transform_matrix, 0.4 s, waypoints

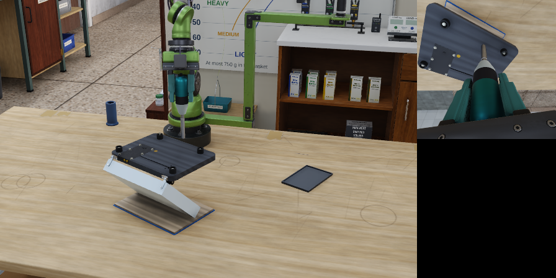R 418 118 316, 29 7 -96, -23 97 0, 39. Camera 1824 575 840, -88 -24 -40, -26 97 -1
matrix: -0.930 -0.234 0.285 0.418 -0.223 0.972 0.072 0.118 -0.294 0.003 -0.956 0.316; gripper: 0.039

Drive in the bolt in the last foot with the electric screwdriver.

matrix: -0.930 -0.231 0.284 0.385 -0.220 0.973 0.070 0.047 -0.293 0.002 -0.956 0.314; gripper: 0.029
